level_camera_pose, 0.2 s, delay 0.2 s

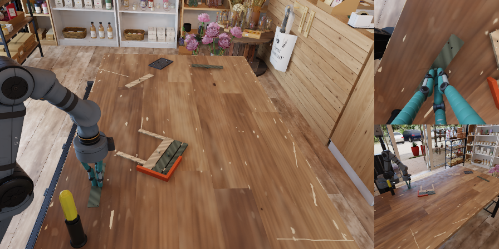R -268 787 684, 0 100 0, 15 0 99, 10. Base. Camera 802, 4 60 80, 100 -6 0
R433697421500600500515500599010 B500500500

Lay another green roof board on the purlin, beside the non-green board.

R433694421500600500515500599007
